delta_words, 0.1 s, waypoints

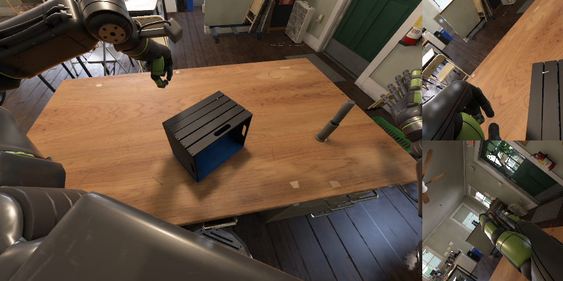R 549 306 444, -64 -10 76, 77 -7 64, 47, tips 69 88 86, 34 143 97, 6 157 98, -23 148 93, -49 122 84. L -130 275 411, 2 100 1, -18 1 -98, 2, tips 18 -35 106, 18 -60 108, 6 -44 74, -10 -40 66, -21 -39 59. Base. Camera 593, 0 81 59, 100 0 0

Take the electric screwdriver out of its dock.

R right 20 down 97 near 50 tipnear 1 tipleft 3 open 1t501500500i500502497m500499500r500500500l499502497 L right 0 ccw 1 close 1t500500501i500501500m499500500r500500499l500500500 B500500500
